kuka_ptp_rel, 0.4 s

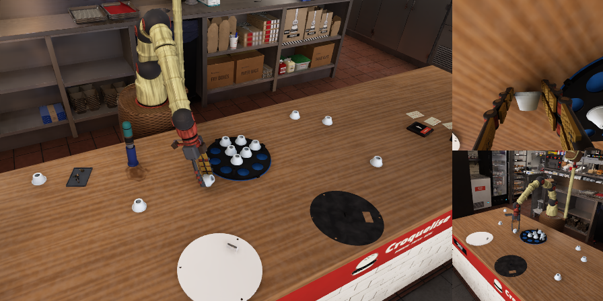R joints 6 20 35 77 22 38 -67, 710 0 36, 21 22 -95, -71 71 0, 54. Torso joints 75. Base. Camera 1670 -444 988, -69 39 -61, 47 88 3

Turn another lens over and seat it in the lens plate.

PTP_REL {A1 -4.00, A2 6.65, A3 -4.93, A4 -5.31, A5 -17.03, A6 10.62, A7 16.62}
GRIP(45.9)
